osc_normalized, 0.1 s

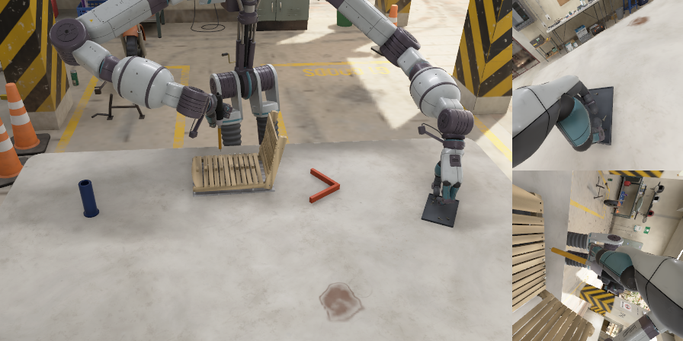R 279 -189 184, 7 90 -43, -99 1 -14, 0, tips 86 117 98, 31 58 100, 7 49 87. L 807 277 23, -11 -7 -99, -91 41 7, 2, tips 24 -42 133, 27 -74 135, 9 -55 93. Base. Camera 1711 -815 966, -75 37 -54, 44 90 0

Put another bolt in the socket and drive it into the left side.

[0.000, 0.000, -0.015, 0.000, 0.000, 0.000, 1.00, 0.000, 0.000, 0.000, 0.000, 0.000, 0.000, 0.000, 0.000, 0.000, 0.000, 0.000, 0.000, 0.000, 0.000, 0.000, 0.97, 0.000, 0.000, 0.000, 0.000, 0.000, 0.000, 0.000, 0.000, 0.000, 0.000, 0.000, 0.000]
